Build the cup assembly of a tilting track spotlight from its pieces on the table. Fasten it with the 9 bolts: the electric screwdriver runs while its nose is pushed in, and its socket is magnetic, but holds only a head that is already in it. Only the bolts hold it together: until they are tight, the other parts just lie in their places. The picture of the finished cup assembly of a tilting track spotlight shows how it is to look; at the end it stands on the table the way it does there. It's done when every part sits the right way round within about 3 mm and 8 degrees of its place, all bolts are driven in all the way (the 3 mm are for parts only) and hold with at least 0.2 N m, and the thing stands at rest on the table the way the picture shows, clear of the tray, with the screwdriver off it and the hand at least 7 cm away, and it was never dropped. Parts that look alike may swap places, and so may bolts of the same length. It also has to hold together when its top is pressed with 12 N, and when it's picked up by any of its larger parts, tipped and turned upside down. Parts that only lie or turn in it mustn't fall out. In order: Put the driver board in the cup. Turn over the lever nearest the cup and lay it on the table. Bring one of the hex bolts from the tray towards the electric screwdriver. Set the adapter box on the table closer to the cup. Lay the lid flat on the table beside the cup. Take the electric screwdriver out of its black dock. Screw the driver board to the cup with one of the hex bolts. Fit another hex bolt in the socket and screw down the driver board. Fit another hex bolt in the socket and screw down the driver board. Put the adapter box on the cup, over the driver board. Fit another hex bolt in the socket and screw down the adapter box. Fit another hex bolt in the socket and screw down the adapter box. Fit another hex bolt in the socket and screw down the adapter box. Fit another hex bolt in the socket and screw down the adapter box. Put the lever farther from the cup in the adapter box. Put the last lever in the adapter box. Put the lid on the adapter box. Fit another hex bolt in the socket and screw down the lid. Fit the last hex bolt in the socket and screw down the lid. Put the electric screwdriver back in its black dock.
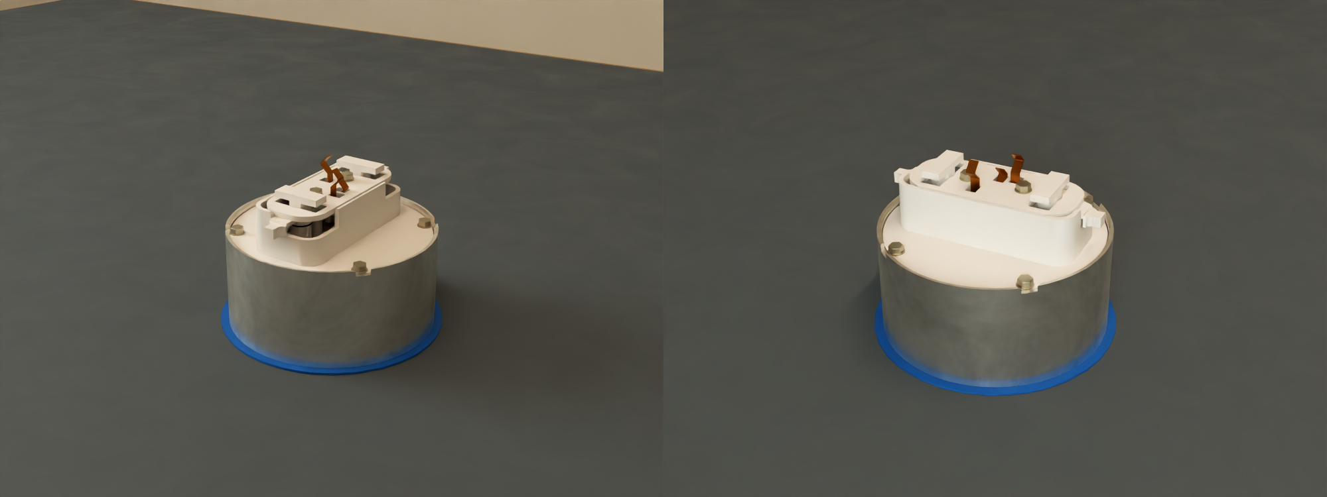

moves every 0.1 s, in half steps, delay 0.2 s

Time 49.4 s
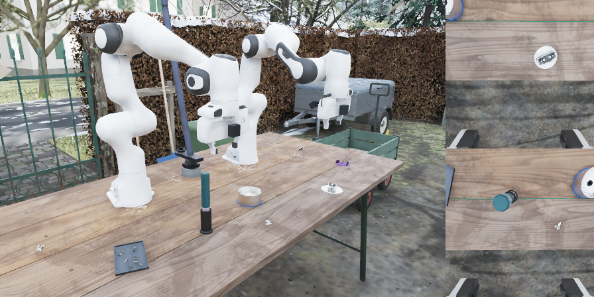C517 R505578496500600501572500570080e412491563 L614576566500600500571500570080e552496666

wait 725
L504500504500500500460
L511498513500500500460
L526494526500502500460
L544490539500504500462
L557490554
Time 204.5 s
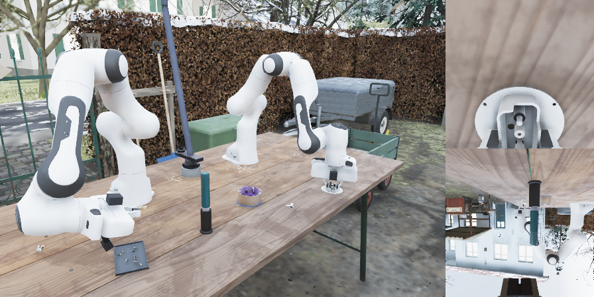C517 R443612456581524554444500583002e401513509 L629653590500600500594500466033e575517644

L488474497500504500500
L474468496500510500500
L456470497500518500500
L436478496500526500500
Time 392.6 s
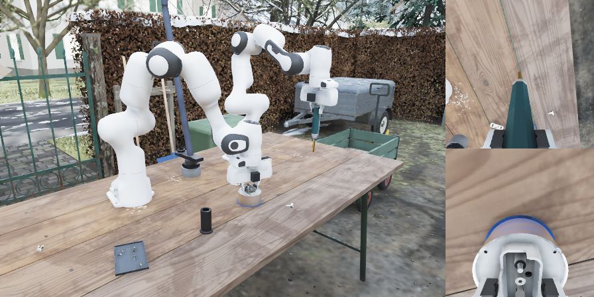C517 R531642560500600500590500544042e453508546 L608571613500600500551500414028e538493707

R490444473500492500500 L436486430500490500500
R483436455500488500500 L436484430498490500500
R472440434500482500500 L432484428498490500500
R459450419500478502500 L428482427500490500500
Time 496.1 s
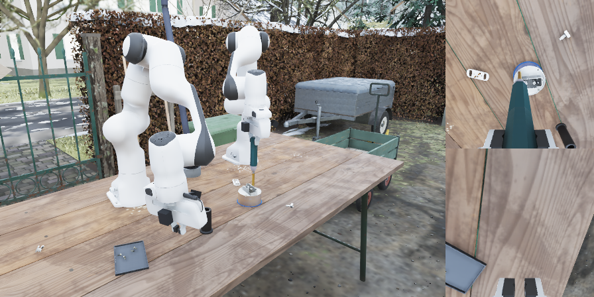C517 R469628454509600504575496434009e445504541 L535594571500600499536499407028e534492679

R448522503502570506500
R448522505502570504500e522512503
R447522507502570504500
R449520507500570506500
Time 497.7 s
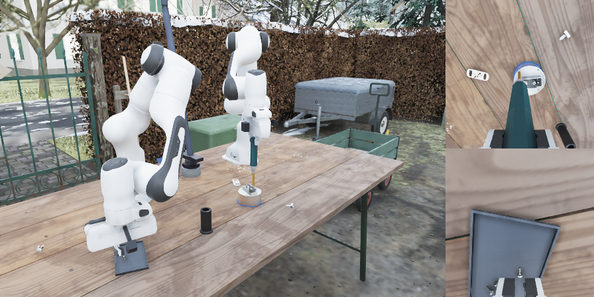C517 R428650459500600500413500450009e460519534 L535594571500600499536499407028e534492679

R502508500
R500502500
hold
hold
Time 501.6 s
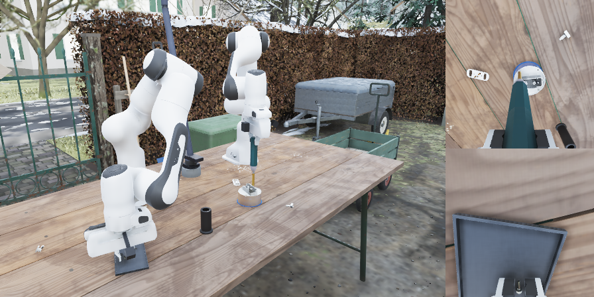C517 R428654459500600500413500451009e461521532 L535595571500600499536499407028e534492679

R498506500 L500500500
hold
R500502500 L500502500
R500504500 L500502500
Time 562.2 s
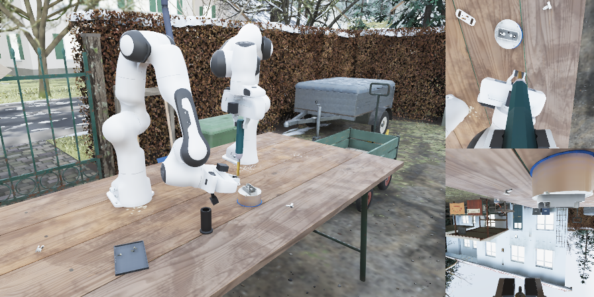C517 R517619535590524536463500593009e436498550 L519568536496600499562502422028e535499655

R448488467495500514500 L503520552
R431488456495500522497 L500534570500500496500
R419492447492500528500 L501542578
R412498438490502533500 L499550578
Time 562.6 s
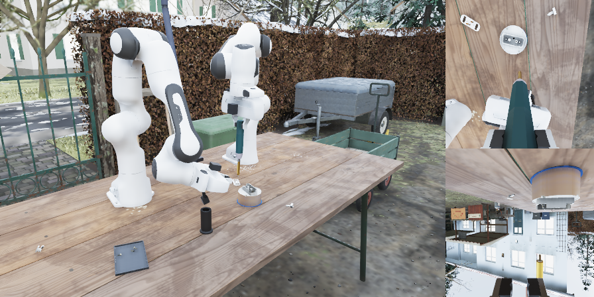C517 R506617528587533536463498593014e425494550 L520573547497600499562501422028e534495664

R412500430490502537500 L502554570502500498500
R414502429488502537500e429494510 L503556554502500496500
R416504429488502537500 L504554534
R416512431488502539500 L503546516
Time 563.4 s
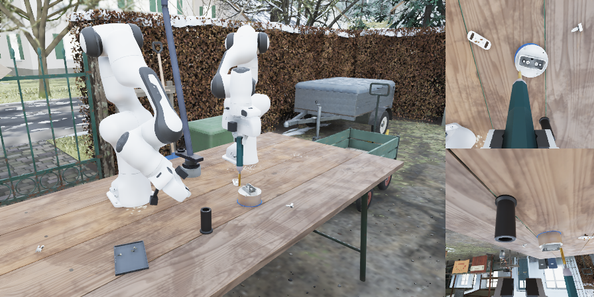C517 R469620500559577525468494595011e403492553 L520593563500600499562500422028e533493672

R418536439488504535500
R416538439488504535500
R416540437486504535500
R418548437486504535500
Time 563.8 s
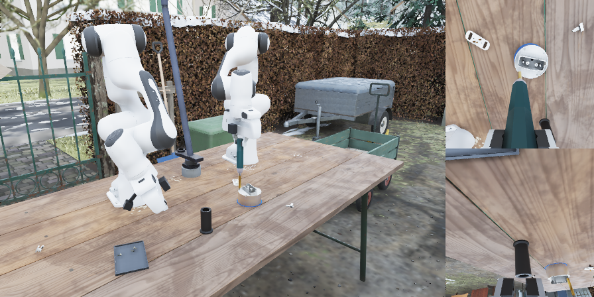C517 R451627486538591516472495596011e408492549 L520594563500600499562500422028e533493671

R419554441488504533500
R421554441488504533500
R425554445488504531500
R437558456488504525500
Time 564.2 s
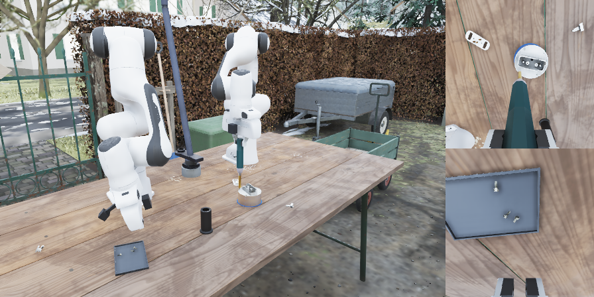C517 R434638473515599507475497597011e421496539 L520594563500600499562500422028e533493671

R452558469491502519500
R471552480493502514500
R487544489e534534462
R496532496
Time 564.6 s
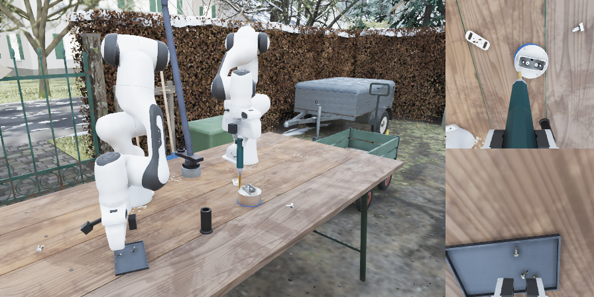C517 R423649466501600501478499597011e433505527 L520594563500600499562500422028e533493671

R500518498500500502500
R502508500
hold
hold
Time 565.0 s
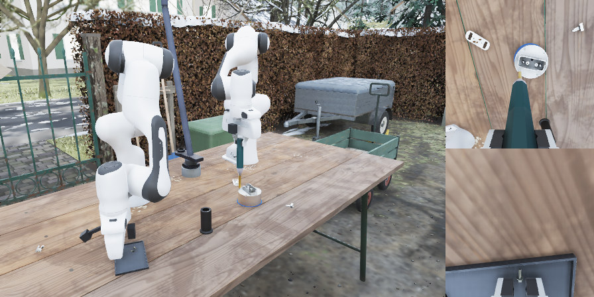C517 R423654465500600501478499598011e436509523 L520594563500600499562500422028e533493671

hold
hold
hold
hold
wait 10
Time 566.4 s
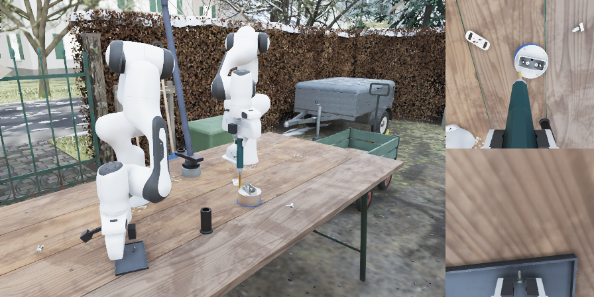C517 R423654465500600500478499598011e436509523 L520594563500600499562500422028e533493671

hold
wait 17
R498500500500498500500 L498500500
R496502500 L498502500
R496504500 L498504500
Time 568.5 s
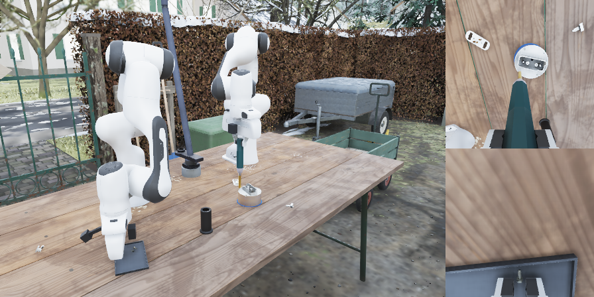C517 R423654465500600500478499597011e436509523 L520594563500600499562500422028e533493671

R498504498 L500502500
R500504498 L500502500
R500504500
L500502500
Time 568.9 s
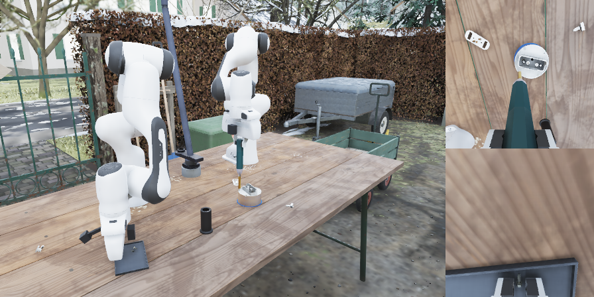C517 R422655465500600500477499597011e436509522 L520595563500600499562500422028e533493671

L500502500
L500504500
L500506502
hold
hold
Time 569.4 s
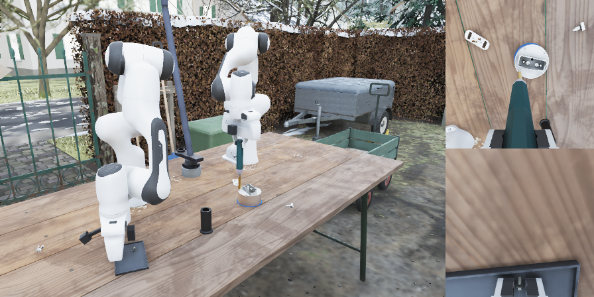C517 R422655465500600500477499597011e436510521 L520595563500600499562500422028e533493671

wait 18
R500500502500500500496
L500500500
R500500500 L500500502
L502500502
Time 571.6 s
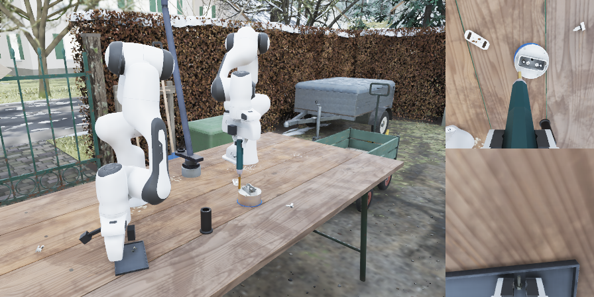C517 R422655466500600500477499597006e436509521 L520595563500600499562500422028e533493671

R500500500 L502500504
R502500504
R505500508
R509500511
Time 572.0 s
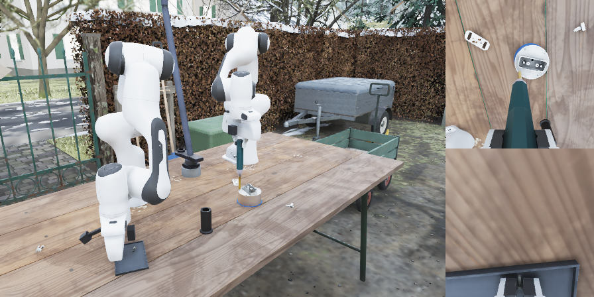C517 R422655466500600501477499597006e436509521 L520595564499600499562499422028e533493671

R511500511 L498498498
R509502509 L498500498
R508502506500500500504 L500502498
hold
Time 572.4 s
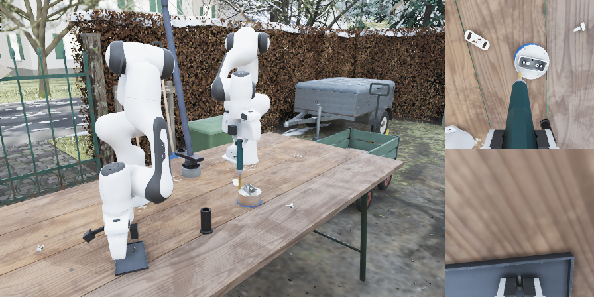C517 R424655468500600500477500597007e436509522 L520595563500600499562500422028e533493671

hold
hold
hold
hold
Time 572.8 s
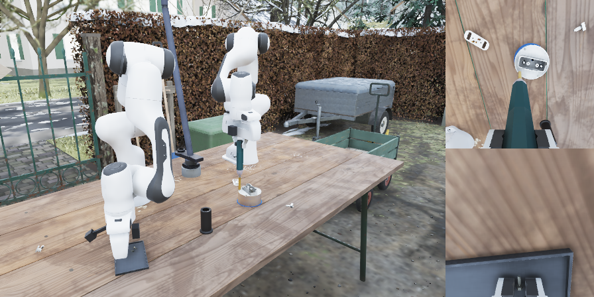C517 R425655468500600500477500597010e437509523 L520596563500600499562500422028e533494671

hold
R496498498
R492500498
R488500497
R488500497
R490498497
R492500498
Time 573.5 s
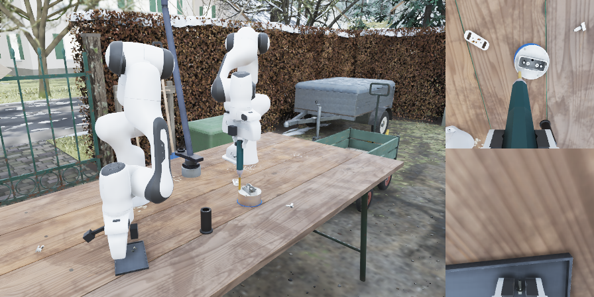C517 R423655468500600500477500597010e436509522 L520596563500600499562500422028e533494671

hold
hold
hold
hold
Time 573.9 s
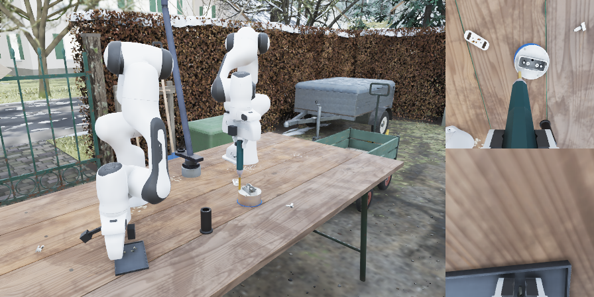C517 R422655467500600500477500597010e435509522 L520596563500600499562500422028e533494671

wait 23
R500500500500500500497
hold
hold
hold
hold
R502500500
R504500500500500500497
hold
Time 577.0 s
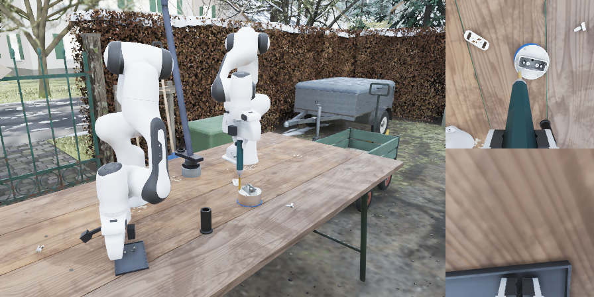C517 R422655467500600500477500597005e435509522 L520596563500600499562500422028e533494671

R502498500
R500496500
R498494500
R498496500500500500508
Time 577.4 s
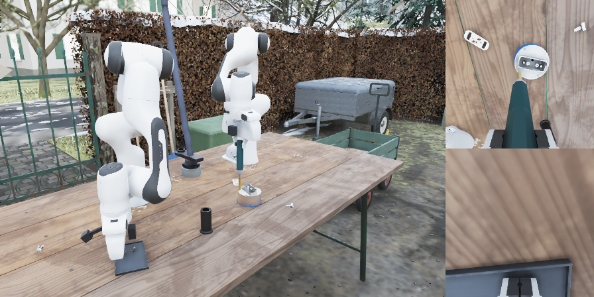C517 R422655467500600500477500597002e435509522 L520596563500600499562500422028e533494671

R500498500
hold
hold
hold
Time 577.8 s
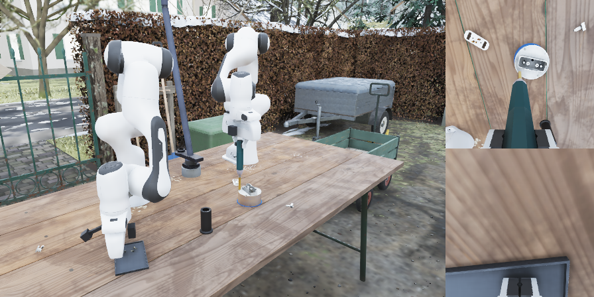C517 R422654467500600500477500597002e435508523 L520596563500600499562500422028e533494671

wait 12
R500498500500500500490
R500492500
R502486500 L500500502
R510476507502500496500 L500502502
R521466515504500492500 L500502502
R538462528505498486500 L500504500
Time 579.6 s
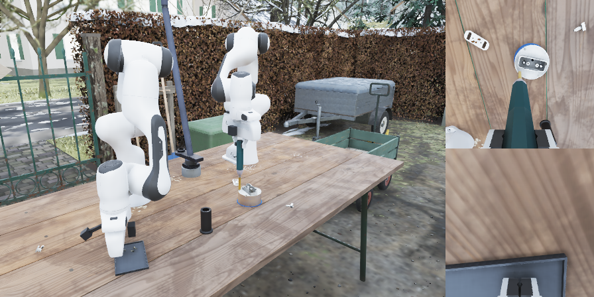C517 R422652467500600501477499597002e434506525 L520596563500600499562500422028e533493671

R554464539507496480500 L500506498
R567472550510496473500 L500510498
R579476559512496469500 L500510500
R584478563514496467500 L500510502
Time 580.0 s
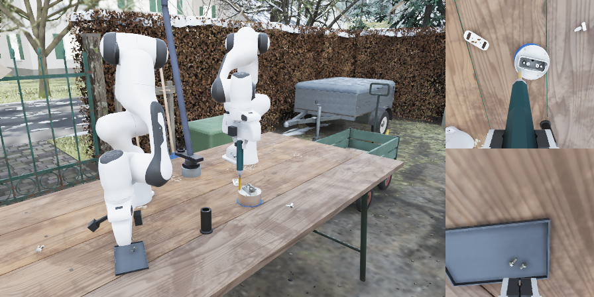C517 R432644474512599505475498597002e426499535 L520597563500600500562500422028e533494670

R586478563514496467500
R588478562514496467500
R588476564512496465500 L500506500
R588474562512496465500
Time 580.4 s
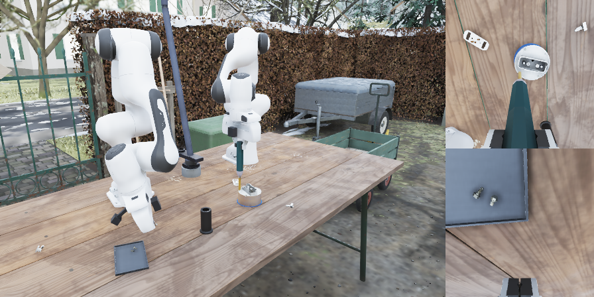C517 R449640488534593514472496596002e422496542 L520597563500600500562500422028e533494670

R589474560512496465500
R587474559512496467500
R585474559512496465500 L500508502
R585474559512496465500
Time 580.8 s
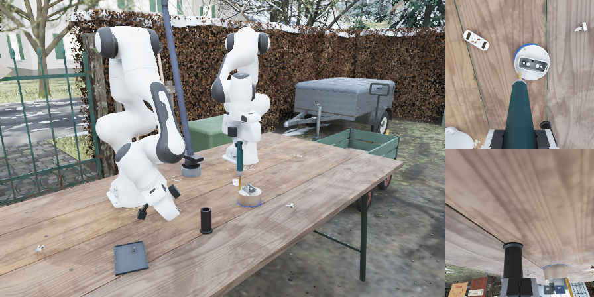C517 R468634501555580522468495595002e420494546 L520597563500600500562500422028e533494670

R587476559512496465500
R589478560510498465500
R587478559510498465500
R584474561510498465500
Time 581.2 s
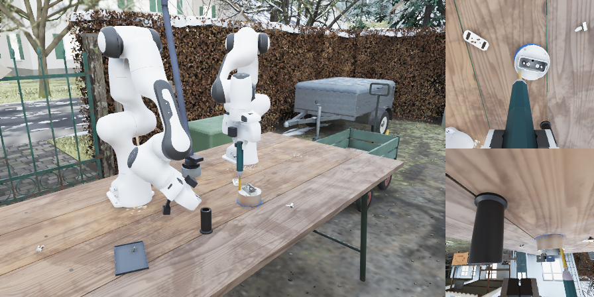C517 R487629514572562530465496593002e423495547 L520597563500600499562500422028e533494670

R582474563510498467500 L502508500
R580474561510498467500
R573476553510498469500
R559482544508500474500 L500508500
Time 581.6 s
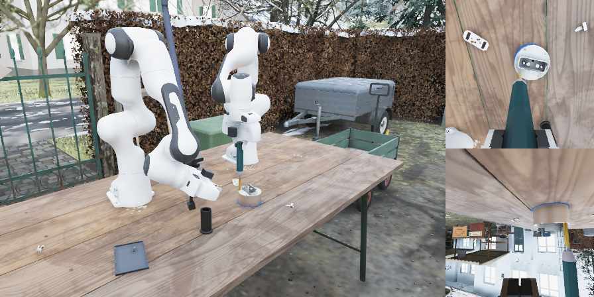C517 R504624527585541535463499593002e429496547 L520597563499600500562500422028e533494670

R546486535505500480500
R527492520
R510498507502500496500
hold
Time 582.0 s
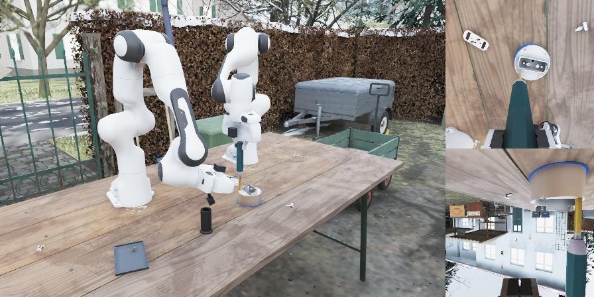C517 R516620536590524537462501592002e434498547 L520598563499600500562500422028e533494669

L500508502
hold
L500508500
L500508500
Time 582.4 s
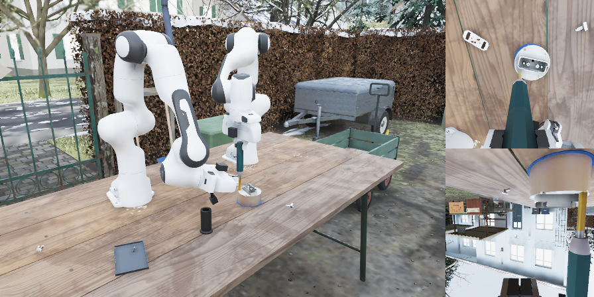C517 R517620536590523537462500593002e434498546 L520598563499600500562500422028e533494669

hold
hold
hold
hold
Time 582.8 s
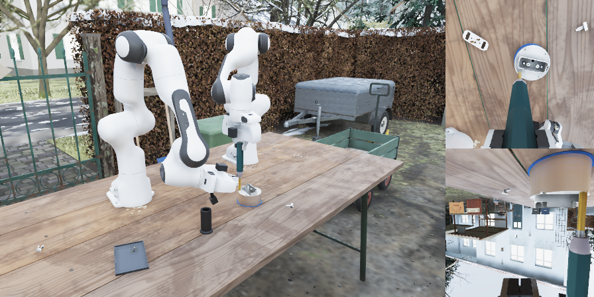C517 R517620536590523537462500593002e434498546 L520598563500600500562500422028e533494669

hold
hold
hold
hold
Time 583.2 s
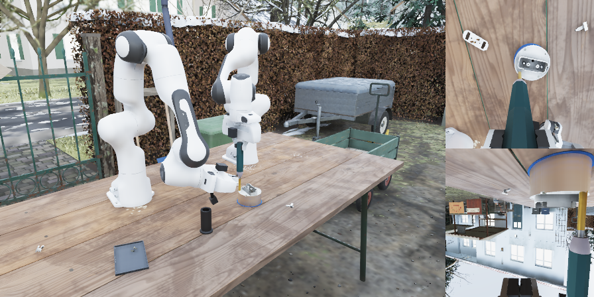C517 R517620536590523537462500593002e434498546 L520598563500600500562500422028e533494669

hold
L500504502
L500502502
L498500500
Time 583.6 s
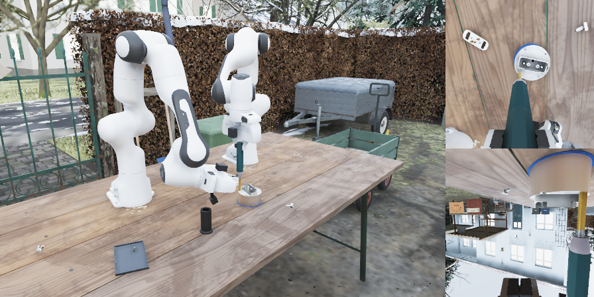C517 R517620536590523537462500593002e434498546 L520598563499600500562500422028e533494669

L498500500
hold
hold
L500506500
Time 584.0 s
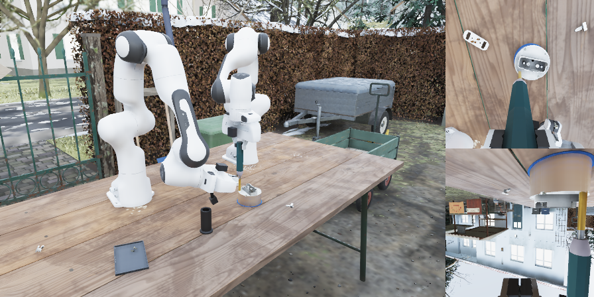C517 R517620536590523537462500593002e435498546 L520597563500600500562500422028e533494670

L500508502
L500510502
hold
L500508500
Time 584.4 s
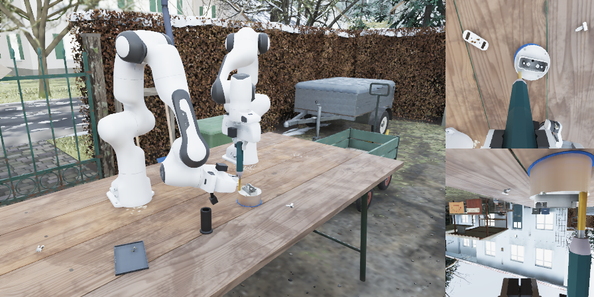C517 R517620536590523537462500593002e434498546 L520598563500600499563499422028e533494670

L500508500
hold
hold
hold
hold
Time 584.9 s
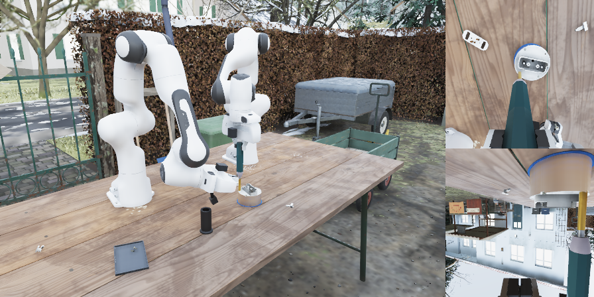C517 R517620536590523537462500593002e434498546 L520598563500600499562500422028e533494669

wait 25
L500508500500498500500
L500508500500494500500
L500504502498494500500
L500498502
L500494502
L498494500
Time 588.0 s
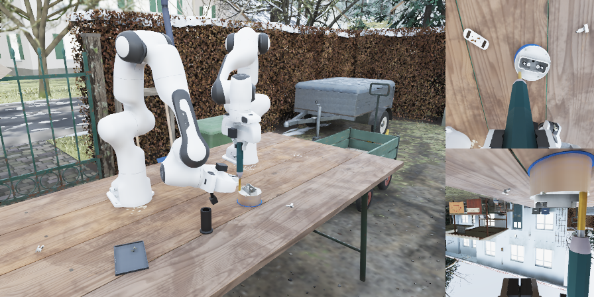C517 R517620536590523537462500593002e434498546 L520598563500600499565499424028e533494670

L498490500
L498484498
L500484498
hold
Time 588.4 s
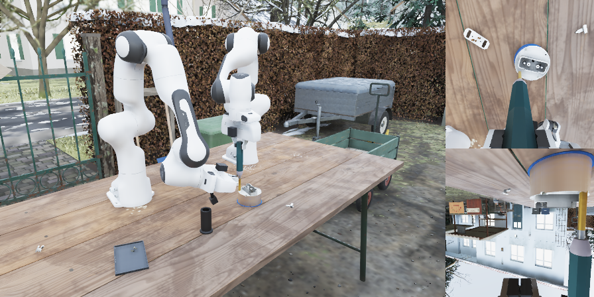C517 R517620536590523537462500593002e435498546 L520597564500600499565499424028e533493671

hold
hold
hold
hold
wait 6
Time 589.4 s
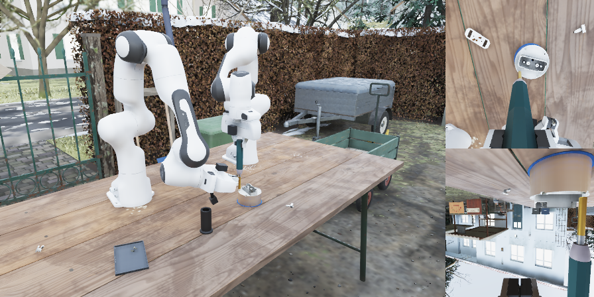C517 R517620536590523537462500593002e434498546 L520595563500600499565499424028e533493671

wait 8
L500490500
L502478500
L500460498500498500500
L498444494500496500500
L495426486500494500500
L493412478500490500500
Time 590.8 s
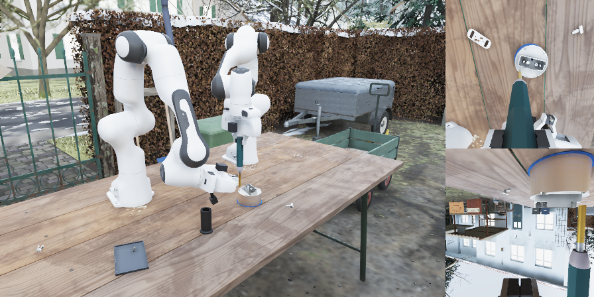C517 R517620536590523537462500593002e434498546 L520590563500600499565499424028e533493674

L492408465500488500500
L491414451500486500500
L490432437500486500500
L486450427498490500500
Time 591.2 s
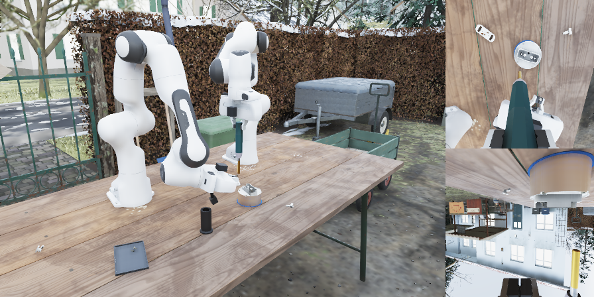C517 R517620536590523537462500593002e434498546 L519571557500600499571499430028e533493673

L484476427
L484492431500498500500
L487504445
L492506463
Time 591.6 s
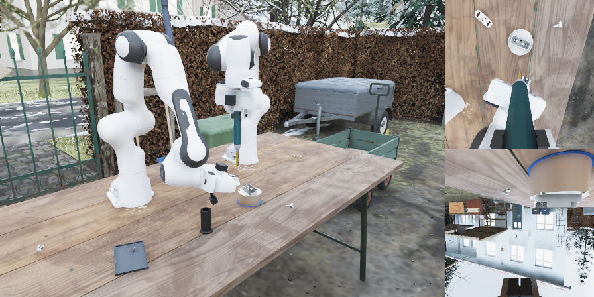C517 R517620536590523537462500593002e434498546 L516563542500600499575499434028e534497659

L497504482
hold
hold
L500498500
